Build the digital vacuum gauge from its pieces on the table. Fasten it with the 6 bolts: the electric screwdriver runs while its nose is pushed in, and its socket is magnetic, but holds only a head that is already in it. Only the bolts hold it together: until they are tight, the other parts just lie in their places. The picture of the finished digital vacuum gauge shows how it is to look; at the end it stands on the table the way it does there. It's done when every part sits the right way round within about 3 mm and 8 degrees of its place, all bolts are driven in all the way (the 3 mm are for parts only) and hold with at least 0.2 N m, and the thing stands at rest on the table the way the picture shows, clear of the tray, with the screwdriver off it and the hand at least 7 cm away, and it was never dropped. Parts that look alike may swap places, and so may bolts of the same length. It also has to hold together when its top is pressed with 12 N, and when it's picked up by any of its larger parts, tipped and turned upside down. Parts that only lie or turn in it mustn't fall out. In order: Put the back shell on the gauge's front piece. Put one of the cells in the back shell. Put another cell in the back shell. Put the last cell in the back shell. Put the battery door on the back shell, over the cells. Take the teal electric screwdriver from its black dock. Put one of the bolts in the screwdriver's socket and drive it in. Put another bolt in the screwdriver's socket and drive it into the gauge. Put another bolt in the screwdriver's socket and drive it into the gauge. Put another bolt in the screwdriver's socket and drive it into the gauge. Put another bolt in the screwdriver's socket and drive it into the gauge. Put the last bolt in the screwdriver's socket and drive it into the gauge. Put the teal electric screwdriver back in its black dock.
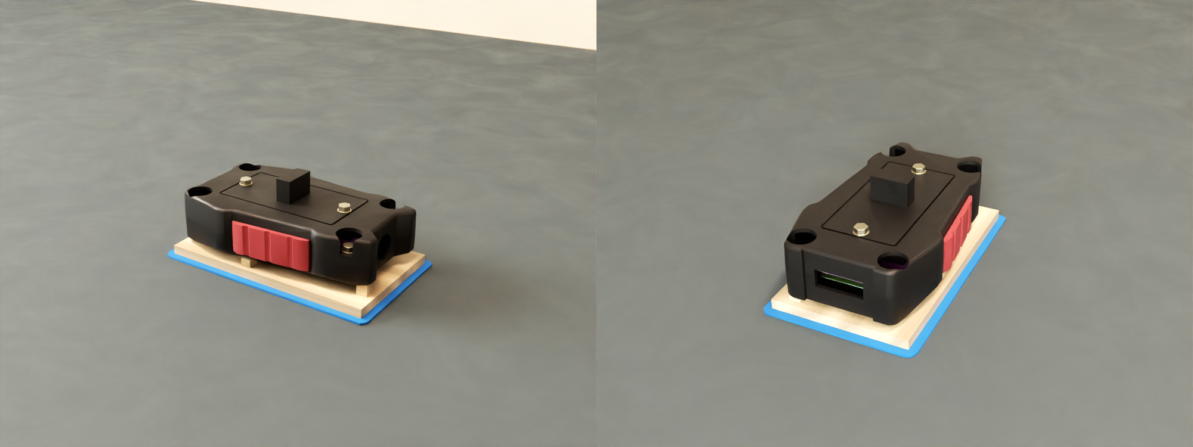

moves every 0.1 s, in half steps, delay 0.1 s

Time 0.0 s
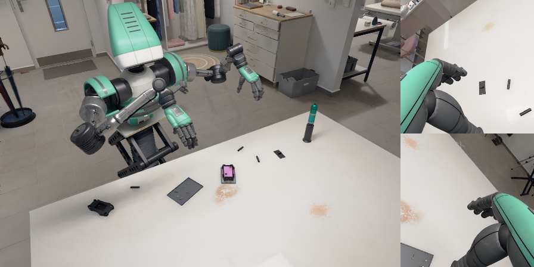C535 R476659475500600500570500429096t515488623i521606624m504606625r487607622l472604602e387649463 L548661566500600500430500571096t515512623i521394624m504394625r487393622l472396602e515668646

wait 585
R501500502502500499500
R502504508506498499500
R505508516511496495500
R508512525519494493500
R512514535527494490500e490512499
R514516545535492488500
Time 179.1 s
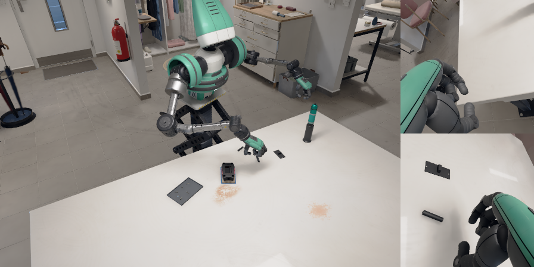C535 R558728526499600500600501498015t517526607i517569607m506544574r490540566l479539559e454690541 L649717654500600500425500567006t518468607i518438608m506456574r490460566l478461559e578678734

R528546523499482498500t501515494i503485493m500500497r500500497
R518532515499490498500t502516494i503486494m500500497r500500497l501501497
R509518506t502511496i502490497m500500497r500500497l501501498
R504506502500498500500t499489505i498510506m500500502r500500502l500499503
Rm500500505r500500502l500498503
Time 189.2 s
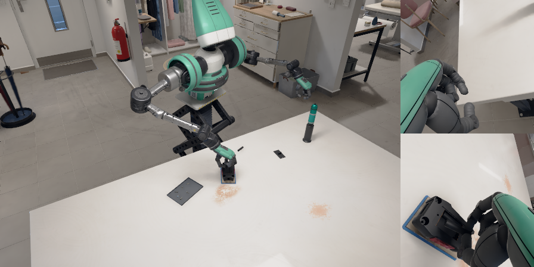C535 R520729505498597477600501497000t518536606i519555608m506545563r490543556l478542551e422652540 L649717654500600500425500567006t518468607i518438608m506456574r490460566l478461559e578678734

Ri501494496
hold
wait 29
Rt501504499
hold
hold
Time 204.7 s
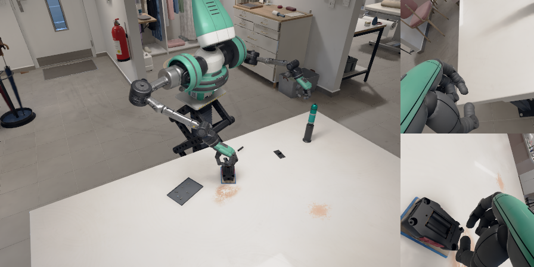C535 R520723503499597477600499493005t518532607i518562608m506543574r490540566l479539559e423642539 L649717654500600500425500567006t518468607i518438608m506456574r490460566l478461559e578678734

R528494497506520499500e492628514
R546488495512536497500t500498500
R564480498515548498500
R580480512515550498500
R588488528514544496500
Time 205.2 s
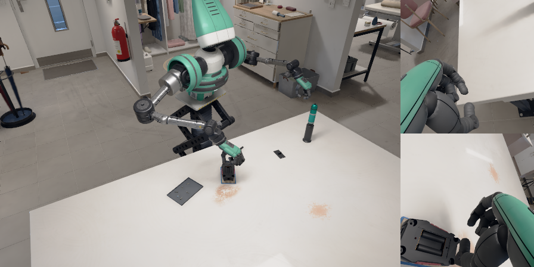C535 R530720503496599487594500467011t517529607i517566608m506543574r490540566l479539559e431676541 L649717653500600500425500567006t518468607i518438608m506456574r490460566l478461559e578679734

R579494552510538494500
R563494579509532495500
R538496596505526497500
R521500602505520497500
R504516598503516498500
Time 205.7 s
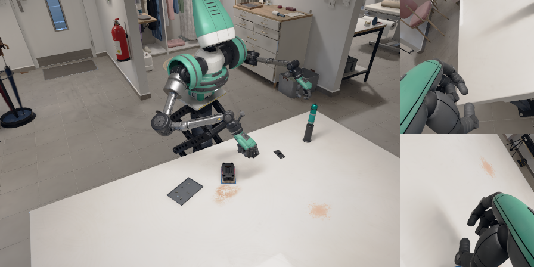C535 R546719518497600496581500442011t518529607i517566608m506543574r490540566l479539559e444688542 L649717654500600500425500567006t518468607i518438608m506456574r490460566l478461559e578679734

R493536591503512498500
R481550584503510498500
R474552577503508498500
R473552571
R475552567502504499500
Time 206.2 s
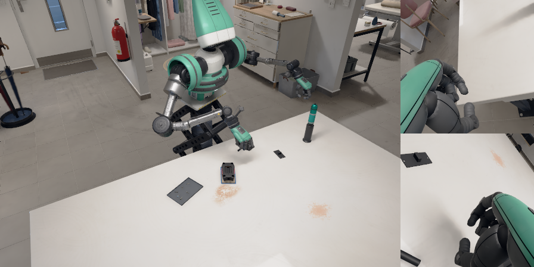C535 R543729543500600499574500432011t518529607i517566608m506543574r490540566l479539559e440696551 L649717654500600500425500567006t518468607i518438608m506456574r490460566l478461559e578679734

R480544555
R486530539
R494516520500502500500
R498506508
hold
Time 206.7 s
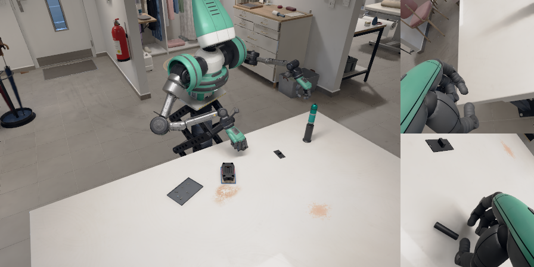C535 R539737553500600499572499431011t518529607i517566608m506543574r490540566l479539559e437699556 L649717654500600500425500567006t518468607i518438608m506456574r490460566l478461559e578679734

hold
hold
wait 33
R501504502
R505512504501500502500
R507520507
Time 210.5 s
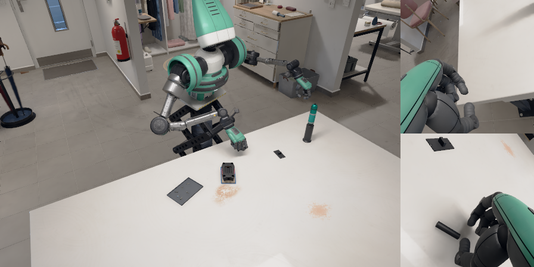C535 R539738554500600500572500431011t518529607i517566608m506543574r490540566l479539559e437699556 L649717654500600500425500567006t518468607i518438608m506456574r490460566l478461559e578679734

R506522506
R502522503
R499516503
R498512501
hold
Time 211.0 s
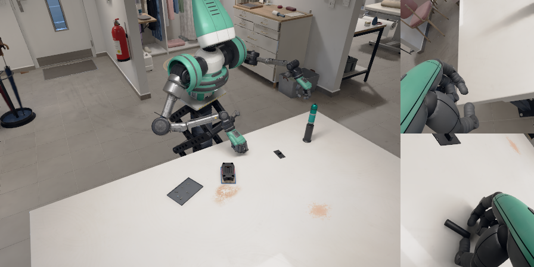C535 R540743555499600500572501431011t518529607i517566608m506543574r490540566l479539559e438701558 L649717654500600500425500567006t518468607i518438608m506456574r490460566l478461559e578679734

hold
R500500500t500502500i500498500
Rt500505500i501495500
hold
Ri501495500
Ri500495500
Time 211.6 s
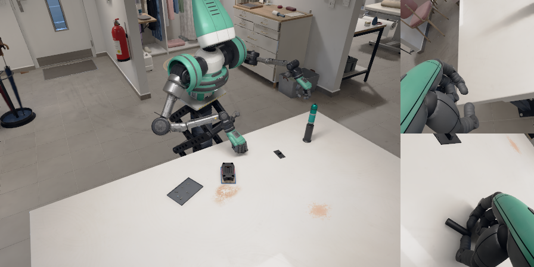C535 R540744555499600500572500431003t518533607i518561608m506543574r490540566l479539559e438701558 L649717654500600500425500567006t518468607i518438608m506456574r490460566l478461559e578679734

Rt500501500i500495500
Rt500502500i500495500
Rt500503500i501495500
Rt500500499i500499499
Rt501502498i501497498m500500498r500500498l500501499
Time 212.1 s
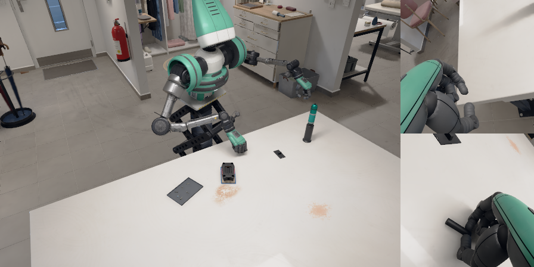C535 R540743555499600500572500431000t517534607i519556609m506543574r490540566l479539559e438701558 L649717654500600500425500567006t518468607i518438608m506456574r490460566l478461559e578679734

R500502500500498500500t501505496i501495496m500500497r500500497l501500497
R500500500m500500497r500500497l501500497
Rt500506497i501494497m500500497r500500497l501500497
Rm500500497r500500497
Rt500505498m500500497r500500497l500500498
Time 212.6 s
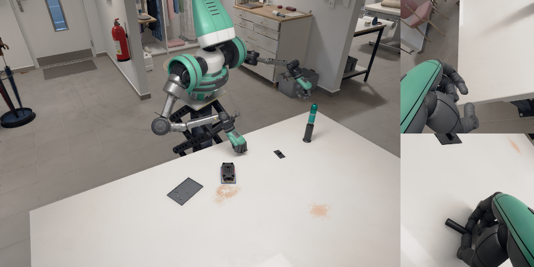C535 R540744555499600500573500431000t518535605i519555607m506543570r490540562l479539555e437700558 L649717654500600500425500567006t518468607i518438608m506456574r490460566l478461559e578679734

Rm500500497r500500497l500500498
Rm500500497l500500498
Rm500500497r500501497l500501498
Rm500500497
Rm500501498l500501499
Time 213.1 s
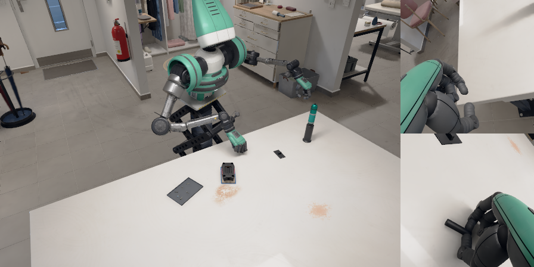C535 R540744555499600500573500431000t518535606i519555607m507543565r490541558l479540552e437700558 L649717654500600500425500567006t518468607i518438608m506456574r490460566l478461559e578679734

Rm500501498r499501499l500501499
Rm500501499
Rt501505498r500501499l500501499
Rr500501499
hold
Rr500501499
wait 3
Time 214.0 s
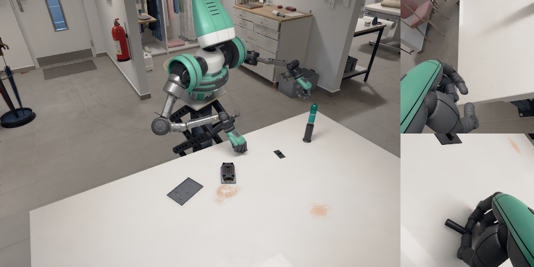C535 R540744555499600500573500431000t518535606i519555607m507545563r490543556l478542551e437700558 L649717654500600500425500567006t518468607i518438608m506456574r490460566l478461559e578679734

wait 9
R500490500
R500474500
R501454494
R505438485500498500500e512484478
R512424474498494501500
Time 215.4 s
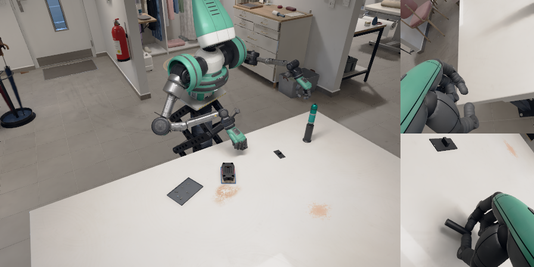C535 R540735553499600500573500432000t518535606i519555607m507545563r490543556l478542551e439699555 L649717654500600500425500567006t518468607i518438608m506456574r490460566l478461559e578678734

R523412460498492501500
R525410452498490504500
R523408446498490504500
R519410444498488504500
R519414439498486501500
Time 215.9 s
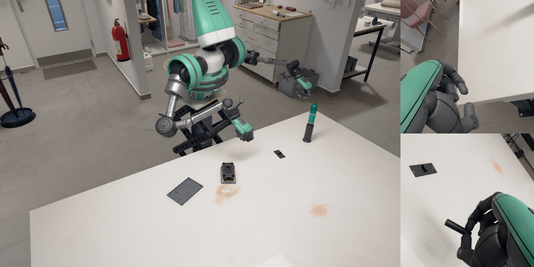C535 R546713541497600498579501438000t518535606i519555607m507545563r490543556l478542551e448694546 L649717654500600500425500567006t518468607i518438608m506456574r490460566l478461559e578678734

R518424430497484502500
R514438419493478504500
R503456409491470505500
R485480403490464504500
R466500406488462503500
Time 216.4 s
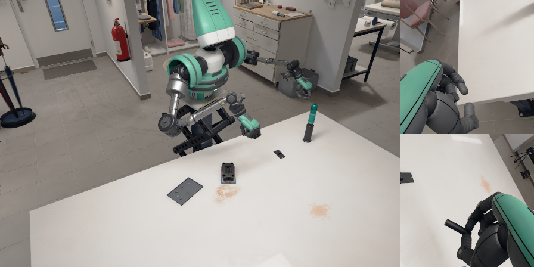C535 R548699522495600492589501454000t518535606i519555607m507545563r490543556l478542551e453687539 L649717654500600500425500567006t518468607i518438608m506456574r490460566l478461559e578678734

R448518415488458503500
R439534432488462503500
R438554456489470502500
R441570480491478501500
R446576493494482501500
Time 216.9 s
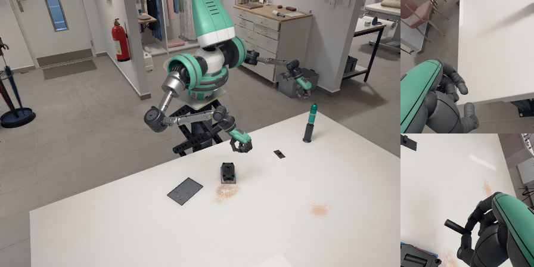C535 R534710504497598480599500486000t518535606i519555607m507545563r490543556l478542551e433678541 L649717654500600500425500567006t518468607i518438608m506456574r490460566l478461559e578678734

R451576500496486500500
R454572502496488500500
R462566502498490501500
R473550502498494501500
R485532502498496501500t501505499
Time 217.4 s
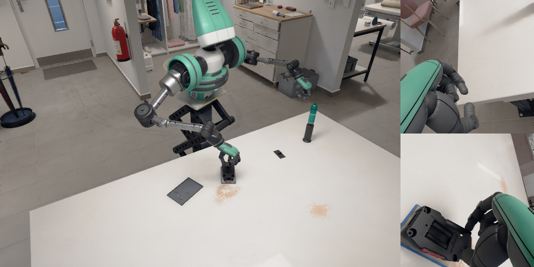C535 R523727504499597477600501496000t518535606i519555607m507545563r490543556l478542551e423676547 L649717654500600500425500567006t518468607i518438608m506456574r490460566l478461559e578678734

R494514501
hold
Rt501505498
hold
hold
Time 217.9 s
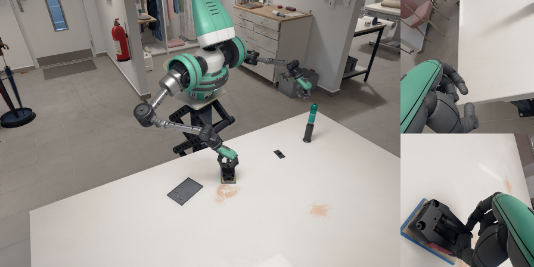C535 R522729505498597477600501497000t518535606i519555607m507545563r490543556l478542551e422677548 L649717654500600500425500567006t518468607i518438608m506456574r490460566l478461559e578678734

hold
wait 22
Rt500505497
hold
hold
hold
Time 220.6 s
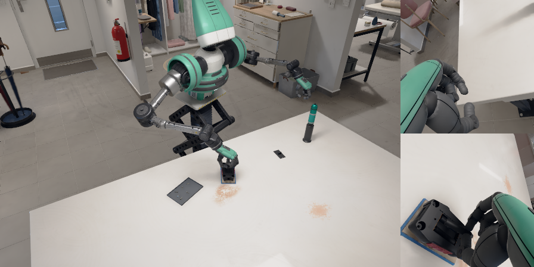C535 R522729505498597477600501497000t518535606i519555607m507545563r490543556l478542551e422677548 L649717654500600500425500567006t518468607i518438608m506456574r490460566l478461559e578678734

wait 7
R500508500
R502518499
R503520498
R502514499
R502512499
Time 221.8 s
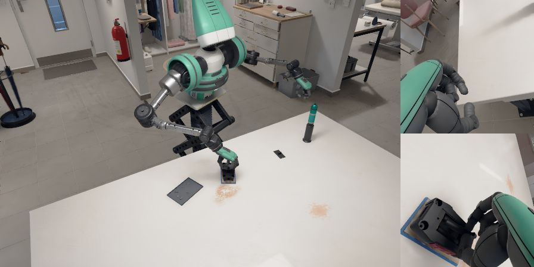C535 R523732504498597477600501497000t518535606i519555607m507545563r490543556l478542551e423678548 L649717654500600500425500567006t518468607i518438608m506456574r490460566l478461559e578678734

R500512500
R501510502
R499508503
R499506503
Rt500505498
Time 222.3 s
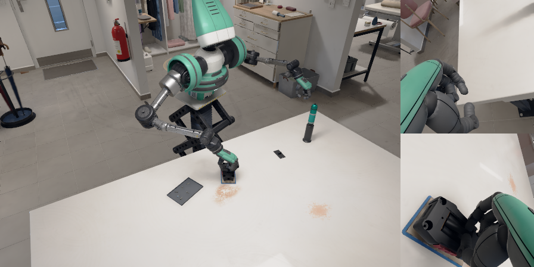C535 R523734505498597477600501497000t518535606i519555607m507545563r490543556l478542551e423679549 L649717654500600500425500567006t518468607i518438608m506456574r490460566l478461559e578678734

hold
hold
hold
hold
Rt500503499i500496498
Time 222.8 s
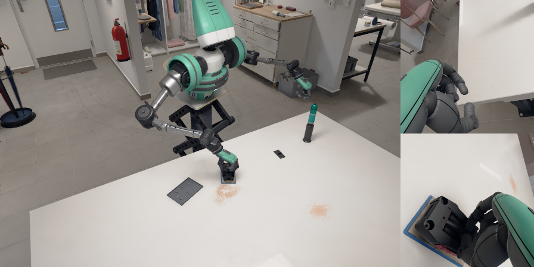C535 R523735505498597477600501497000t518535606i519555607m507545563r490543556l478542551e423679549 L649717654500600500425500567006t518468607i518438608m506456574r490460566l478461559e578678734

Rt500501500i500499500
Rt500499500i500501500
Rt500497500i500504500m500500501r500500501
Rt500496500i500504500
Ri499505500m500499503r500498502l500498502
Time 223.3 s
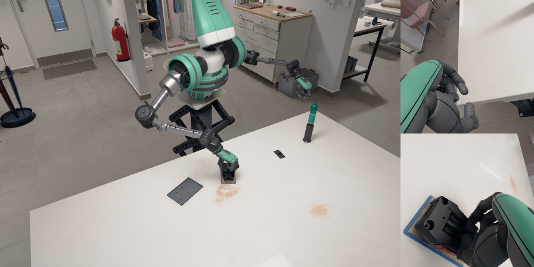C535 R523735505498597477600501497003t518533606i519557607m507545564r490543556l478542551e423679549 L649717654500600500425500567006t518468607i518438608m506456574r490460566l478461559e578678734

Rt500499500i499504500m500499506r500498504l500498505
Rr500498503
R502494499i500503501r500500504
R502484499i500503501
R502470496i499504501
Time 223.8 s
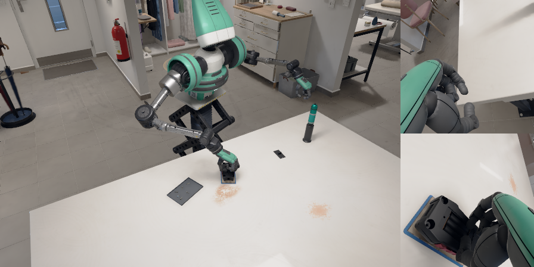C535 R523733504499597477600501497005t518532606i518561607m507544569r490541561l478540556e423679548 L649717654500600500425500567006t518468607i518438608m506456574r490460566l478461559e578678734

R502458492i500501500m500500502r500499502l500500502
R503454489i500499500m500500503r500499503l500499503
R501460490m500500504r500499503
R500474493r500500502l501500502
R501488497
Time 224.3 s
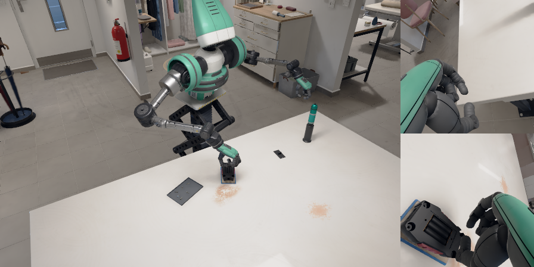C535 R523724502498597477600501497005t518532606i518562608m507543574r490540565l479539559e423675546 L649717654500600500425500567006t518468607i518438608m506456574r490460566l478461559e578678734

Rr500500501l500500501
hold
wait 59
Rt500497505i499505506
Rt500486514i497518515
Rt501469517i497533516
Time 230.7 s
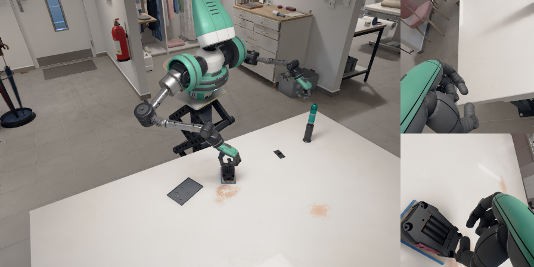C535 R523724502498597477600501497014t518527613i517569616m507544574r490540566l479539560e423675546 L649717654500600500425500567006t518468607i518438608m506456574r490460566l478461559e578678734

Rt499466512i498533509
Rt498474503i500524500
Rt497486499
Rt498493498
Rt499496499
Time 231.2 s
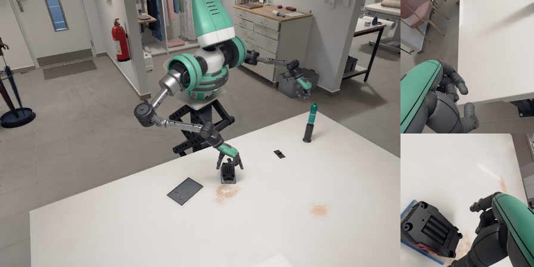C535 R523724502498597477600501497071t515489623i515606624m507544574r490540566l479539560e423675546 L649717654500600500425500567006t518468607i518438608m506456574r490460566l478461559e578678734

hold
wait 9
R503498501t500503501i500497501
R518492510502508499500t500508502i500492502
R538486524504518500500t500512501i500489501
R562480539506530499500t500512500i500488500
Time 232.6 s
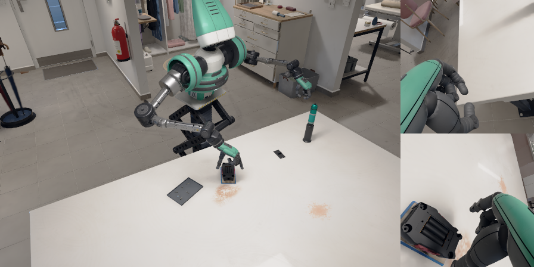C535 R526723504498597478600501493063t515493625i515600625m507544574r490540566l479539560e426677545 L649717654500600500425500567006t518468607i518438608m506456574r490460566l478461559e578678734

R578478551508540498500t500510500i500489500
R588480556508544498500t500511500i500487500
R593484556508546498500t500513500i500487500
R593492556509546495500t500511500i500488500
R597498558509546495500t500510500i500488500
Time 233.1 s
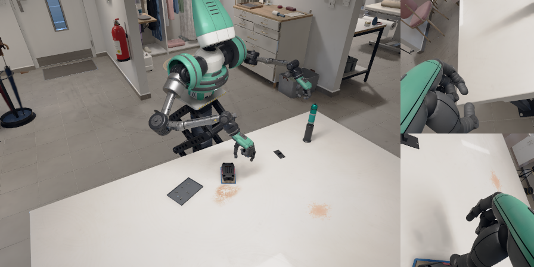C535 R546718517493599487591501458034t515512625i515579625m507544574r490540566l479539560e449693545 L649717654500600500425500567006t518468607i518438608m506456574r490460566l478461559e578678734

R597502558507546496500t500509500i500488500
R598500557506546494500t500509500i500488500
R597504558505544492500t500510500i500495500
R592512558505544492500i500497500
R586526555505542492500t501508498i502490498m500500499r500500499l500500499
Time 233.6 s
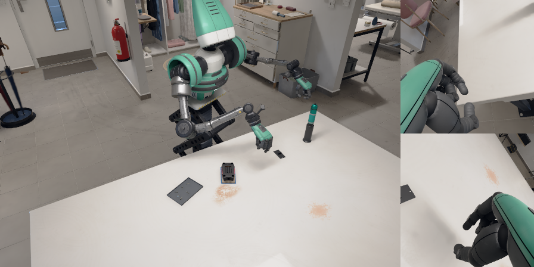C535 R571719532495600496567500426012t515527625i515564625m507544574r490540566l479539560e480702553 L649717654500600500425500567006t518468607i518438608m506456574r490460566l478461559e578678734

R581536551505538492500t502518494i504478493m500500497r500500497l501500498
R570542546503534493500t503528489i506471487l501500497e569494533
R559542539501530494500t502521491i503481490m500500497r500500497
R542536526501522494500t499493503i498513504m500500503r500500502l500500502e540492520
R527526517502514496500m500500502r500500502l500500502
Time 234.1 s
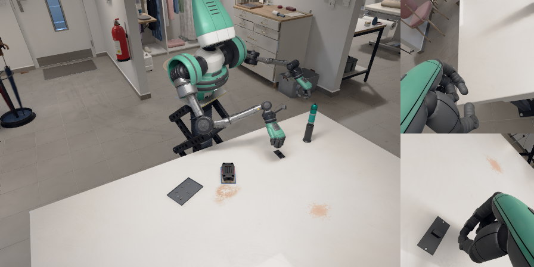C535 R590729544499600500541500409000t516539621i518549622m507544571r490540563l479539557e497702563 L649717654500600500425500567006t518468607i518438608m506456574r490460566l478461559e578678734

R513512506m500500503r500500502
Rr500500501l500500501
hold
hold
R500500500500502500500
hold
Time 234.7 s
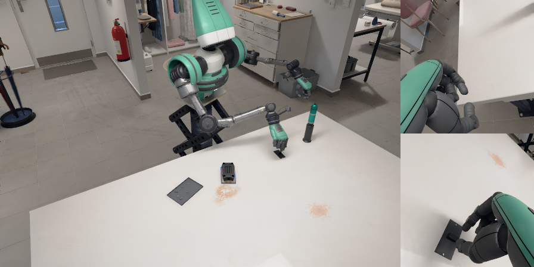C535 R592731546500600500537500407005t515532624i516561625m507544574r490540566l479539559e499701564 L649717654500600500425500567006t518468607i518438608m506456574r490460566l478461559e578678734

R500498500500500500500
hold
hold
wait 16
R500502500
R503514501
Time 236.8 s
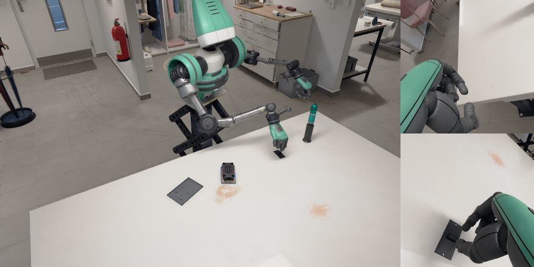C535 R592731546500600500536500407005t515532624i516561625m507544574r490540566l479539560e499701564 L649717654500600500425500567006t518468607i518438608m506456574r490460566l478461559e578678734

R505524504
R505526504
R504522502
R501520502
R498518501
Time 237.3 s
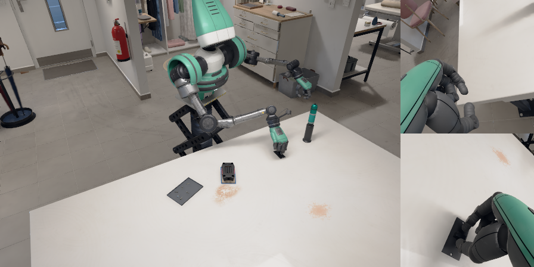C535 R593737546500600500536500407005t515532624i516561625m507544574r490540566l479539560e499702565 L649717654500600500425500567006t518468607i518438608m506456574r490460566l478461559e578678734

hold
hold
Rt500501500
Rt500505500i500495500
hold
Rt500505500i501494500
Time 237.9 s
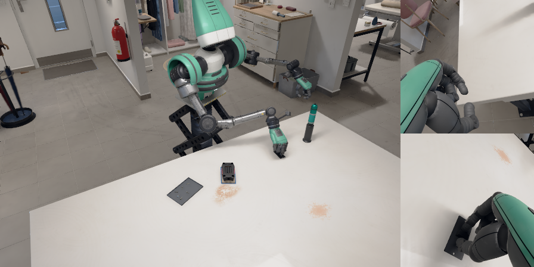C535 R593738546500600500536500407000t515535624i516558626m507544574r490540566l479539560e499703566 L649717654500600500425500567006t518468607i518438608m506456574r490460566l478461559e578678734

Rt500505500i501494500
Rt500500499
R500502500t500504498i501495498m500500499l500500499
Rt500506498i501494497m500500497r500500497l500500498
Rt500508498i501493497l500500497
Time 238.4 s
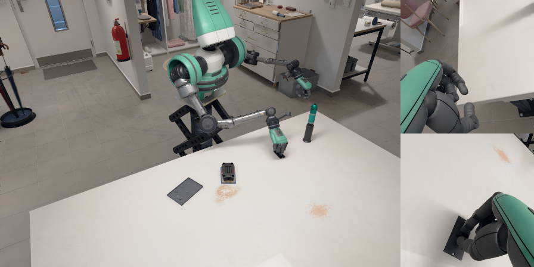C535 R593738546500600500536500407000t515536624i516555626m507544573r490540565l479539559e499702566 L649717654500600500425500567006t518468607i518438608m506456574r490460566l478461559e578678734

Rm500500497r500500497
Rm500500497r500500497l500500497
Rm500500497l500501498
Rt501507498m500500497r500501498
Rl500501499
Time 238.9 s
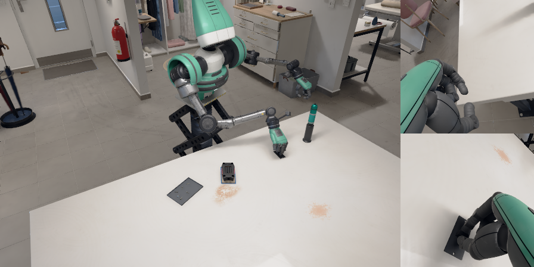C535 R593738546500600500536500407000t515537624i516556626m507544568r490540560l479540555e499703566 L649717654500600500425500567006t518468607i518438608m506456574r490460566l478461559e578678734

Rm500500498r500501499l500501499
Rr499501499
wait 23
Rt502507498
hold
hold
hold
hold
hold
hold
hold
hold
hold
hold
hold
hold
hold
R500500500
R500486500
R496468498
R485450491
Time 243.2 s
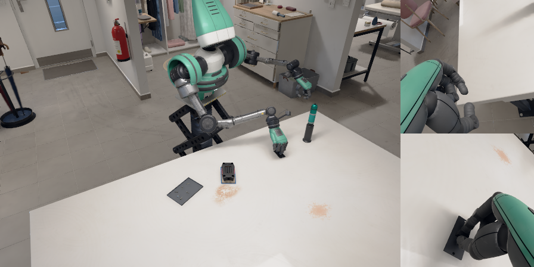C535 R593736546500600500536500407000t516537624i516556626m507544566r490541559l478541554e499702565 L649717654500600500425500567006t518468607i518438608m506456574r490460566l478461559e578678734

R469442484t501507498
R449438475
R432438466e455498462
R418450459500504500500
R409466455501506502500
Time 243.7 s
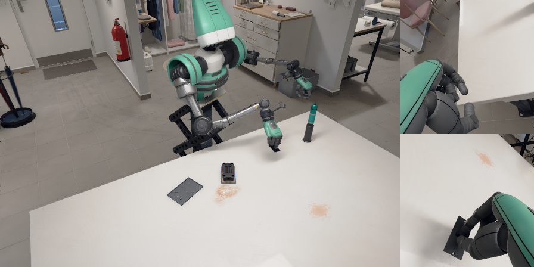C535 R579721539501600500535500406000t516537624i516556626m507544566r490541559l478541554e489702558 L649717654500600500425500567006t518468607i518438608m506456574r490460566l478461559e578678734

R403484449501508502500
R401496446501508502500
R398502445501512502500e410500480
R401500446500514500500
R402498448500518500500
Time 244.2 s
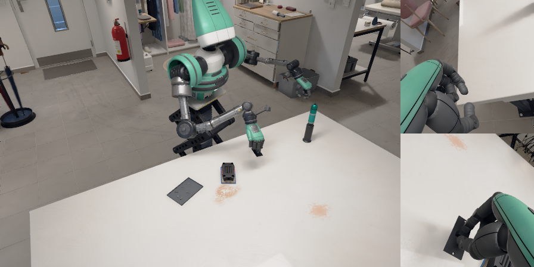C535 R554719526501600501527500404000t516537624i516556626m507544566r490541559l478541554e467703552 L649717654500600500425500567006t518468607i518438608m506456574r490460566l478461559e578678734

R403498449501520502500t500506498
R408506453499522503500
R414518456498524501500
R424530460500524500500e437490508
R429536461500524500500
